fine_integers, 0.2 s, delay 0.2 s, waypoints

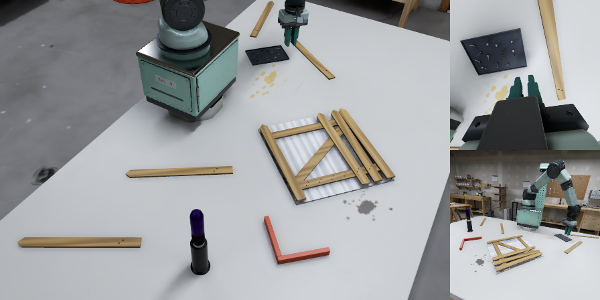R 163 393 85, 0 1 -100, 68 73 1, 15. Camera 681 -920 958, -36 59 -72, 85 52 0
16275,39268,8462,11548,29215,107,1515

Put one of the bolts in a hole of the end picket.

7793,39960,8760,11214,29285,-22,1357
